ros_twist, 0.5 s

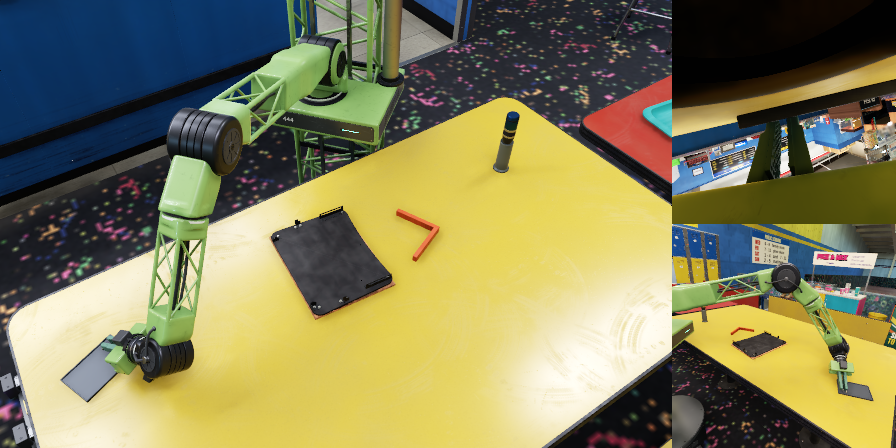R 1014 -207 771, -12 -88 -45, 99 -14 0, 10. Base. Camera 1513 590 1971, -63 -24 -73, -33 94 -3

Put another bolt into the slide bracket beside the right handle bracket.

twist: {linear: {x: 0.000, y: 0.001, z: 0.000}, angular: {x: 0.00, y: 0.00, z: 0.00}}
gripper: {position: 0.020}
cmd_vel: {linear: {x: 0.000, y: 0.000}, angular: {z: 0.000}}
